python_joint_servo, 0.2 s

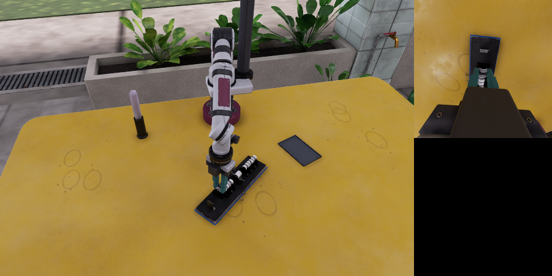R joints 12 47 80 -18 63 21, 464 -107 86, -2 -1 -100, -76 -65 2, 18. Camera 1053 -237 860, -73 11 -68, 18 98 -2
arm.servo_j([0.218, 0.816, 1.403, -0.323, 1.102, 0.358])
arm.gripper.move(0.018)

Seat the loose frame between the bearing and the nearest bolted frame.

arm.servo_j([0.219, 0.839, 1.423, -0.296, 1.039, 0.372])
arm.gripper.move(0.000)
